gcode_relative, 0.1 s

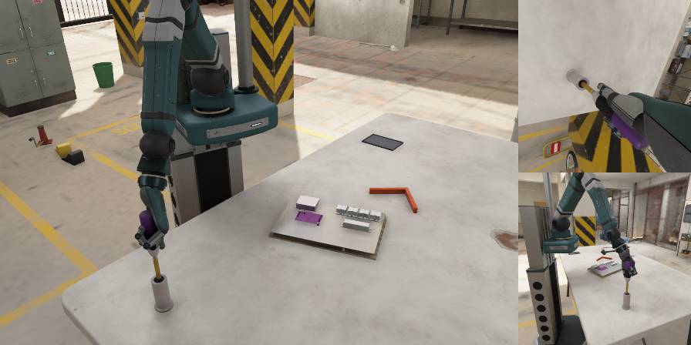R 473 -368 213, 12 -83 -54, 65 48 -59, 0, tips 71 93 78, 22 48 85, 5 41 72. Base. Camera 1314 -433 815, -80 37 -48, 44 90 -4

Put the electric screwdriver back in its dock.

G91 G1 X0.4 Y-0.2 Z-2.6
